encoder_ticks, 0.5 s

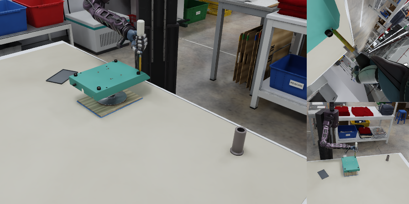R joints 0 47 -22 105 -17 -10 -35, 531 -256 259, 94 -34 -7, 32 93 -18, 0, tips 29 54 86, 17 32 56, 5 30 57, -8 27 53, -19 26 51. Torso joints 816. Base. Camera 1664 -489 705, -83 22 -51, 25 97 1
2049,2579,1794,3247,1852,1930,1645,0,29,54,86,17,32,56,5,30,57,-8,27,53,-19,26,51,816,0,0,2048

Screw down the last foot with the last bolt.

2173,2693,1641,3143,1895,2191,1690,0,29,56,85,17,38,46,4,40,50,-10,38,46,-19,35,39,816,0,0,2048
